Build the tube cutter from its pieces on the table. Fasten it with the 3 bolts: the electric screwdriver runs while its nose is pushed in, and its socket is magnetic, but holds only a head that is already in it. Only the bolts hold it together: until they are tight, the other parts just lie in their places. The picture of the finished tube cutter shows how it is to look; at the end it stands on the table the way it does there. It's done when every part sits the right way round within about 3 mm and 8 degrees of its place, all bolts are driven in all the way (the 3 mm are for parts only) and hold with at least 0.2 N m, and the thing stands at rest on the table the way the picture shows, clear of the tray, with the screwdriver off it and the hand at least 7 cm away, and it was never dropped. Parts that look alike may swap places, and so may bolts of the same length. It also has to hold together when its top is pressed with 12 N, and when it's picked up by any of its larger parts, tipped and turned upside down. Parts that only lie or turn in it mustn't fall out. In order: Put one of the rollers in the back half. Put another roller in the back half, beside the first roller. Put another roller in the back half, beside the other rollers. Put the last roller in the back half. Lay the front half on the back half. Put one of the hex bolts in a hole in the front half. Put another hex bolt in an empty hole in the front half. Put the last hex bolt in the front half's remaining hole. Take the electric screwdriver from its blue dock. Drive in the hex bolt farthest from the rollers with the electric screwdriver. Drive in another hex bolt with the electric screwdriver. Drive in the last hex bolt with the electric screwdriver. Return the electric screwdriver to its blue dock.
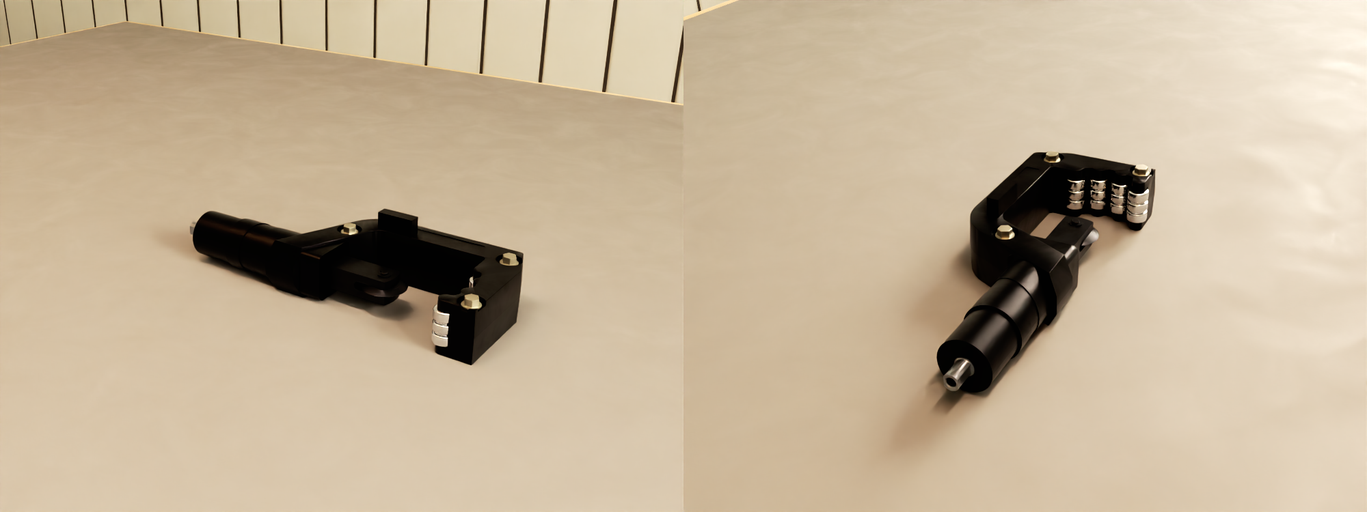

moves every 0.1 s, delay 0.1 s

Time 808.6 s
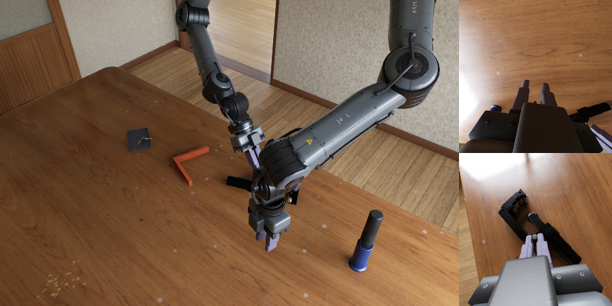C542 R522714467537582457425500434011e466630563 L520700390499600500444499583027e582597411

hold
R500501500
hold
R501502499
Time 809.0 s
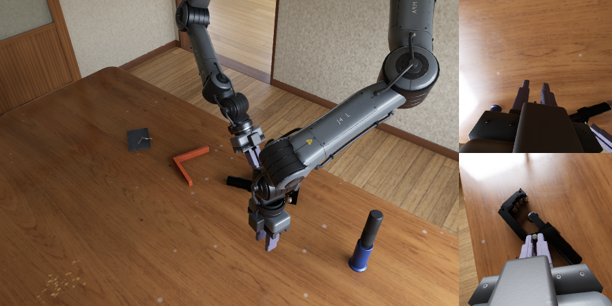C542 R522714467537582457425500434011e466630563 L520700390499600500444499583027e582597411

hold
R501502499501500500500
hold
R501502499
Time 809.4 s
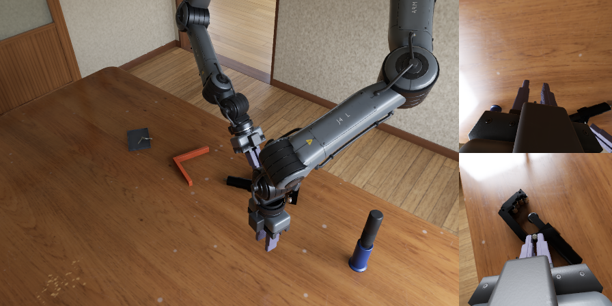C542 R522714466538582457425500434011e466630563 L520700390499600500444499583027e582597411

R501501499
R500500499
R499501499
R499502500
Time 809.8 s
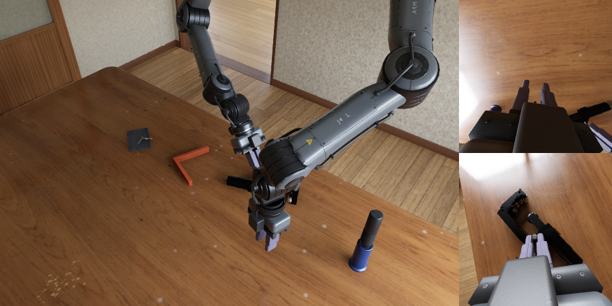C542 R522715466538582458425500434011e467630562 L520700390499600500444499583027e582597411

R499502501
R499502501
R499503501
R498503502
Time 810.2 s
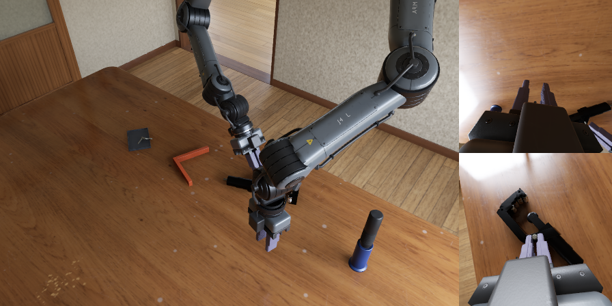C542 R522715466538582457425500434011e467630562 L520700390499600500444499583027e582597411

R498502502
R499502502
R499502501
hold
